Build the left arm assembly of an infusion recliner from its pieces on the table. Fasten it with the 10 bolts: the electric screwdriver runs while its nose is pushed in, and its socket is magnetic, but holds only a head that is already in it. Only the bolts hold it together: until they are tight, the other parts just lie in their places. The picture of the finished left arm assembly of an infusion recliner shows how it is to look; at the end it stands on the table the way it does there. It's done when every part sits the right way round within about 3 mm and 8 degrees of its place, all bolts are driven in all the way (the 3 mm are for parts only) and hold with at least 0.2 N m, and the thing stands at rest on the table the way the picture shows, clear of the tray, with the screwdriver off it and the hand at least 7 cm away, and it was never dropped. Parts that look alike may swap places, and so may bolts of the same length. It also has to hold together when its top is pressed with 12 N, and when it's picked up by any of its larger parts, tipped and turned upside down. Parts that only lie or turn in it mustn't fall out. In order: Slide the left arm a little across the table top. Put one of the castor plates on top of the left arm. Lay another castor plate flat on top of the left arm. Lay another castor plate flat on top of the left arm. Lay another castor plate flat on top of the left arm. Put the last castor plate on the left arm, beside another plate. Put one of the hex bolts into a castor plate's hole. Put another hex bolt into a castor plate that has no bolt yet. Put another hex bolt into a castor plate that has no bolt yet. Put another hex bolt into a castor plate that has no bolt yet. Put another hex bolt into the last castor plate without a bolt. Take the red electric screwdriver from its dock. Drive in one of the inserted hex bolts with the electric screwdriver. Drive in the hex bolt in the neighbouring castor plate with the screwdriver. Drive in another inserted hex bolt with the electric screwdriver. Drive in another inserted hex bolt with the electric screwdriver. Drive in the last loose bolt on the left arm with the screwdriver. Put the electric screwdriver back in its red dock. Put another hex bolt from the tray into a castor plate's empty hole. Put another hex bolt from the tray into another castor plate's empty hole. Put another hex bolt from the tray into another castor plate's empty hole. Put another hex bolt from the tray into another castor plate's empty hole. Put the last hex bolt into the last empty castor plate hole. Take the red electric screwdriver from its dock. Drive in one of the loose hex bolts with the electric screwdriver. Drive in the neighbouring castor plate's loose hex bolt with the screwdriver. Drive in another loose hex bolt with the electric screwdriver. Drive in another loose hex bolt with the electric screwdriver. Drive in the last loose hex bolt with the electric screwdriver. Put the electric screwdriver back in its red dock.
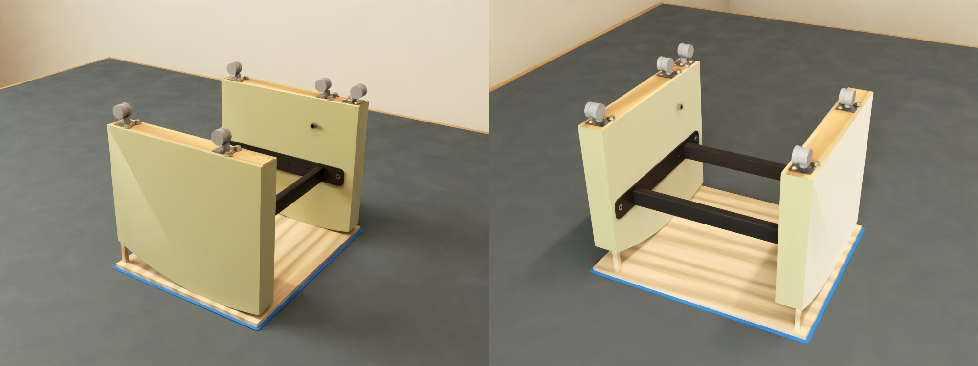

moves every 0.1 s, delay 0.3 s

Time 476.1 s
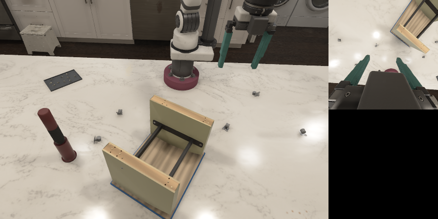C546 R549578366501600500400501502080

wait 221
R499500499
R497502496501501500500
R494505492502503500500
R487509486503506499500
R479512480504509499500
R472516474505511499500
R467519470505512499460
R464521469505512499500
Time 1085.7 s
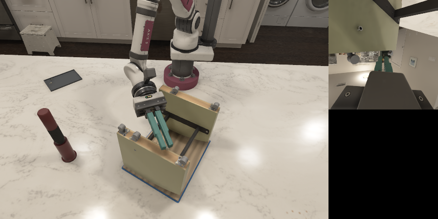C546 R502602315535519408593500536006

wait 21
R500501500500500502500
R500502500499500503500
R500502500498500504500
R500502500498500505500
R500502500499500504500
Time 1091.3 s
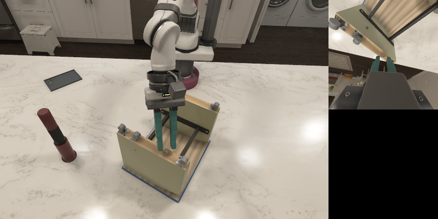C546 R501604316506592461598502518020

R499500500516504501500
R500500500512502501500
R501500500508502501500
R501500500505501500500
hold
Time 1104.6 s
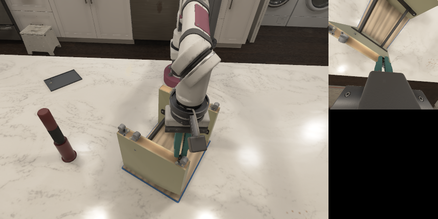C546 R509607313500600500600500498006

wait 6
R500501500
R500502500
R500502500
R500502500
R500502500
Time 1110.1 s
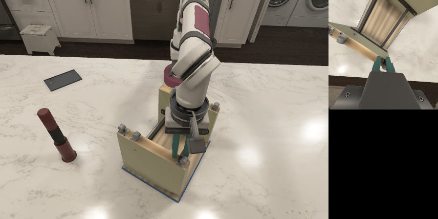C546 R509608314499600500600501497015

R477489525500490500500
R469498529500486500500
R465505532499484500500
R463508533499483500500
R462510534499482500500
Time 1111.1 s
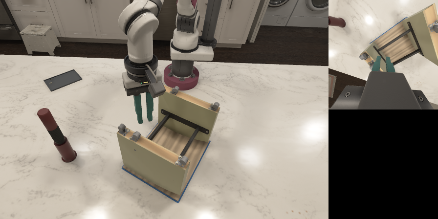C546 R485604339500600496593501537015

R460513532500483502496
R460512531499483503500
R460511532499482503500
R459511532500482503500
R459511532500483504500
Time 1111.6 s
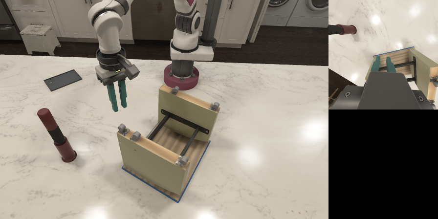C546 R465611357500600493576504564018

R458511532500483504500
R458511533500483504500
R458511533500483504500
R459511533500483505500
R460511534500483505500
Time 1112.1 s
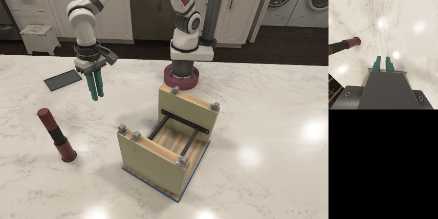C546 R444617374498600490552509585014

R459511533501482505500
R458512532501483505500
R459512533501483505500
R459512535501483506500
R459513534502483506500
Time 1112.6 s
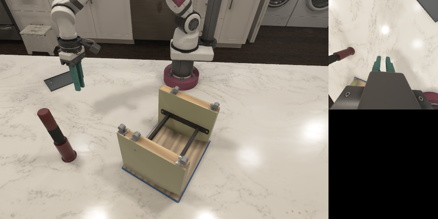C546 R422623392494599488522513597014

R459514533502484506500
R459513533502484506500
R459513533503484506500
R460514533503484506500
R460515532503484506500
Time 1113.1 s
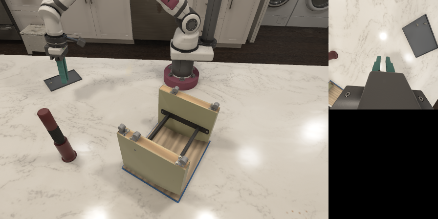C546 R401629410490599487490512599014

R460516531503485506500
R462518529503486506500
R469519524503489505500
R478519517502493504500
R487517508501496503500
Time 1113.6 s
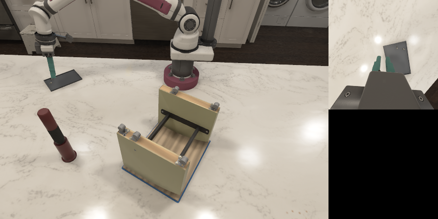C546 R381637427486598488461506592014

R493514502
R497508500
R498503500
hold
hold
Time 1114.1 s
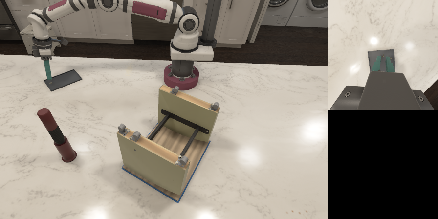C546 R371646434483598488450501586014

hold
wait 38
R500502500
R499504499
R499507499
R499510499
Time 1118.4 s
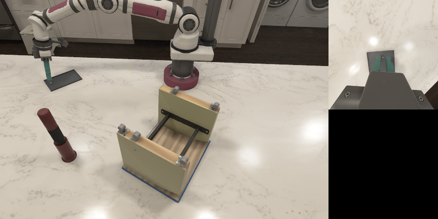C546 R371647434482598488450501587014

R498510499500499500500
R498508499
R499506499
R499504499
hold
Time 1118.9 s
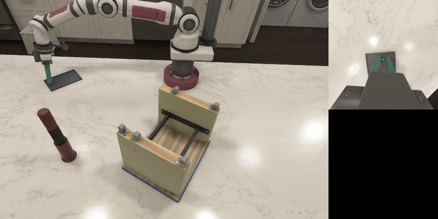C546 R370651434482598488449501586014

R499501500
R499501500
hold
R500501500
R500501500500500500486
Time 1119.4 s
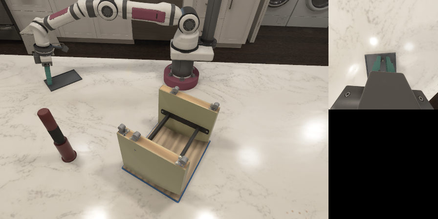C546 R369652434482598488449501586014

hold
hold
hold
hold
hold
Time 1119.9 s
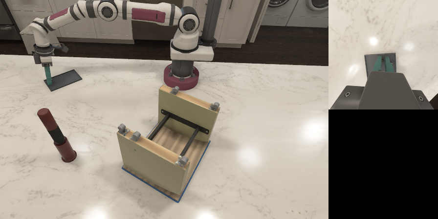C546 R369653434482598488449501586007

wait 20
R500498500
R502493501
R505490502500498500500
R510489505500494500500
R517490508500489499500
R525492511501483499500
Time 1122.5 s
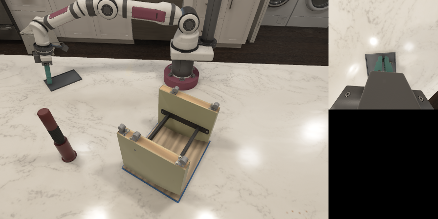C546 R370651434482598488449501586006

R531495513501478499500
R535497515500475499500
R534500515500477499500
R527505512500483499500
R518509507500489498500
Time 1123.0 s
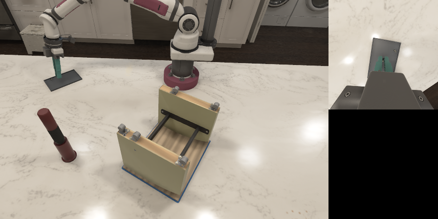C546 R382647439485598484427500568006

R509511503501494499500
R503510501
R500507500500500500500
R499505500500500500514
R500503500500500500500
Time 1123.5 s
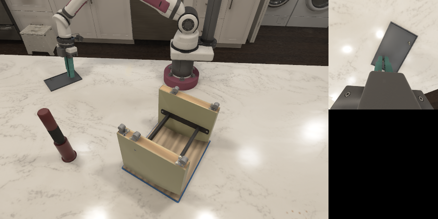C546 R392650443490598482413501549006

R500501500
hold
R500498500
R500495500
R500490500
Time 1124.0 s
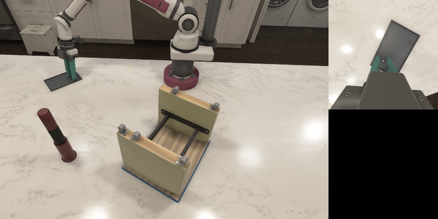C546 R392652443491598481413501549020

R500483499
R500480499
R500483500
R500489500
R500495500
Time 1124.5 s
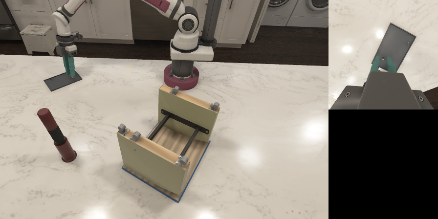C546 R392647443490598481413501549020

hold
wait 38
R500499501501500499500
R500499502503499498494
R502503504508498496500
R504509506513498494500
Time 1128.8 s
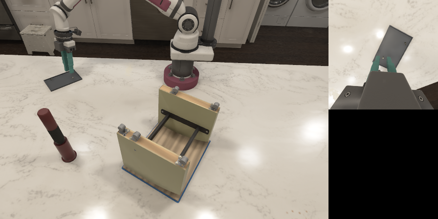C546 R392643443490598481413501549020

R503512505512499494500
R501511503508499496500
R501507502
hold
R500500500501500500500
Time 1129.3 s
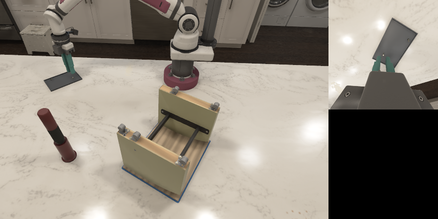C546 R393645445499600496412501547014

hold
hold
hold
hold
hold
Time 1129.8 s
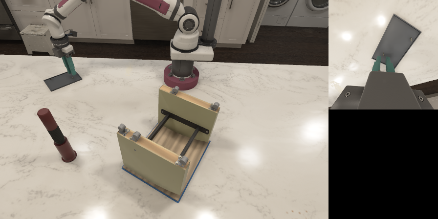C546 R393647446501600500412501547014

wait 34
R500502500
R500505500
R500508500500501500500
R500510501
R500510501500501500500
R500507500
R500504500
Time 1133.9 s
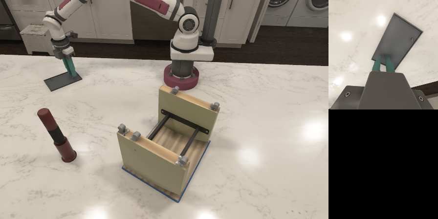C546 R393650446501600500412501547014

R500502500
R500501500
R500501500
R500502500
R500502500500501500486
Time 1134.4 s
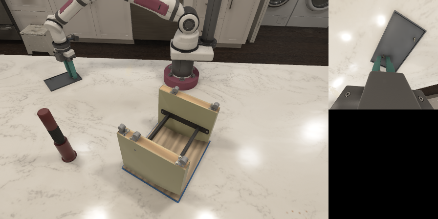C546 R393653446501600500412501548014

hold
hold
hold
hold
hold
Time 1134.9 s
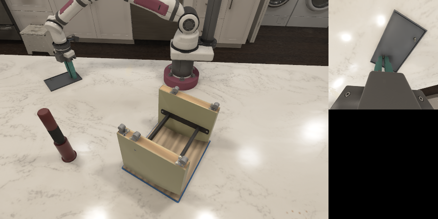C546 R393653446501600500413501549006

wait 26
R500499500
R500494500
R501488500500499500500
R506480495502496499500
R512473489504492498500
R520470480506488497500
R527469472508484496500
R530470467510481496500
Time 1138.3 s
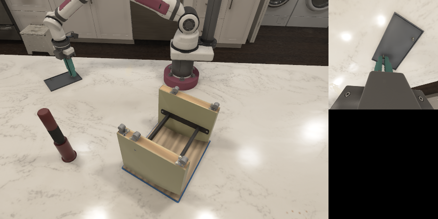C546 R394648445501600501411500546006

R531472465511480496500
R533475464512480497500
R534477463512480497500
R533480463512479498500
R532482464512479500500
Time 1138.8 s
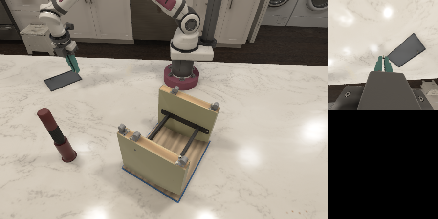C546 R407632431503598517402499518006

R531483465512480501500
R530483466511480501500
R530483465511480502500
R530484463511480503500
R530484461511480505500
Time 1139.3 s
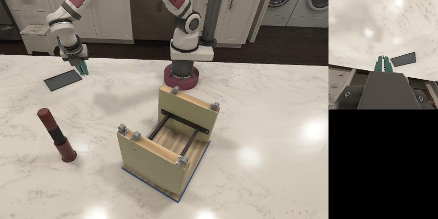C546 R424622411492592539402500480006

R529484461510479505500
R529484460510479506500
R530485460509480507500
R530486461508480508500
R531486461508479509500
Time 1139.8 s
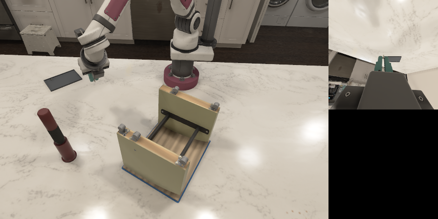C546 R439612392468581549416501445006

R531485460507479509500
R531485459506478510500
R531487459506478511500
R531488457505478511500
R530490456503478511500
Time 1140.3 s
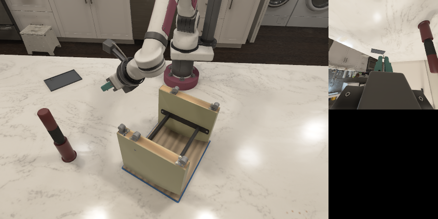C546 R455604370439566543443501418006

R530491455502477512500
R532492454501477512500
R534494452501477512500
R534498453500477512500
R533502456498477511500
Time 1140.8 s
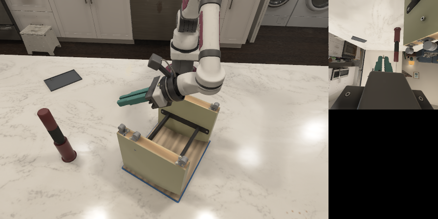C546 R471598348414548518479500402006

R526508465498481509500
R517514476499487506500
R509516486499493503500
R503514494
R501509499
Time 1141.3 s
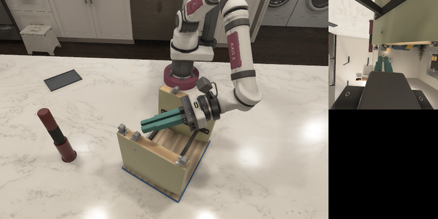C546 R487598325406529484517500401006

hold
hold
hold
hold
hold
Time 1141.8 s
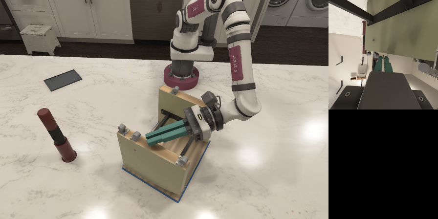C546 R489603321406527478523500403006

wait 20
R501501500499499500500
R501503500498499499500
R500503500498500499500
R500502500
hold
R501501499
hold
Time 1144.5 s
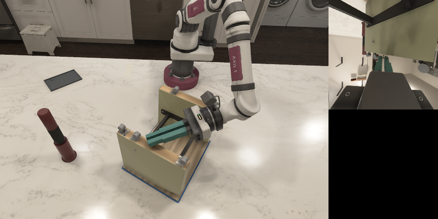C546 R489604321407527477524497403006

R500501500
R500501500500500500514
hold
hold
hold
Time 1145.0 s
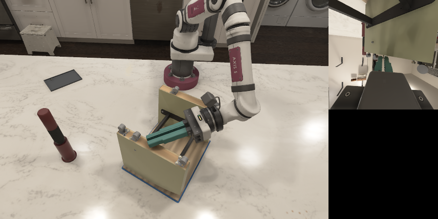C546 R489605321407527477524497403006

hold
R500501500500502497500
R500501500501505494500
R500500500503509488500
R501500500503513483500
